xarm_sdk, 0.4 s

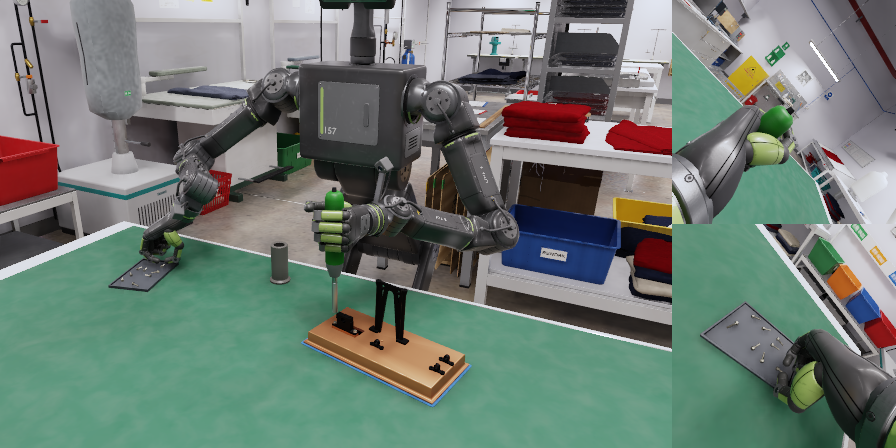R 422 -332 7, 0 0 -100, 37 -93 0, 3, tips 17 34 107, 18 60 108, 7 44 74, -10 41 66, -21 39 60. L 537 122 246, 59 -80 6, -79 -59 -14, 0, tips 35 -63 103, 20 -36 71, 5 -35 70, -9 -30 66, -21 -29 64. Base. Camera 1270 567 562, -83 -42 -36, -46 89 1
right.set_servo_cartesian([421.9, -331.6, 7.3, -179.9, 0.0, 21.8])
right.set_gripper_position(25)
right.move_thumb(17.5, 33.9, 106.6)
right.move_index(18.1, 59.8, 107.6)
right.move_middle(6.6, 43.6, 74.2)
right.move_ring(-9.7, 40.5, 65.8)
right.move_little(-21.3, 39.1, 59.7)
left.set_servo_cartesian([536.9, 121.6, 246.4, -65.5, -81.2, -167.8])
left.set_gripper_position(0)
left.move_thumb(35.5, -62.8, 103.0)
left.move_index(19.7, -35.9, 70.6)
left.move_middle(5.1, -34.8, 70.3)
left.move_ring(-8.7, -30.0, 66.2)
left.move_little(-20.9, -29.0, 64.5)
base.move(0.0, 0.0, 0.0)

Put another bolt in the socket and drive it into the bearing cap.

right.set_servo_cartesian([422.4, -331.4, 2.4, -179.9, -0.1, 21.9])
right.set_gripper_position(26)
right.move_thumb(17.4, 34.0, 106.6)
right.move_index(17.8, 59.6, 107.6)
right.move_middle(6.6, 43.8, 73.7)
right.move_ring(-9.7, 40.5, 65.7)
right.move_little(-21.5, 39.5, 59.3)
left.set_servo_cartesian([536.4, 121.3, 247.0, -68.2, -81.4, -165.2])
left.move_thumb(34.3, -65.5, 101.2)
left.move_index(21.1, -43.9, 55.6)
left.move_middle(5.1, -44.8, 55.3)
left.move_ring(-10.7, -42.9, 53.9)
left.move_little(-20.3, -38.8, 47.4)
base.move(0.0, -0.1, 0.0)
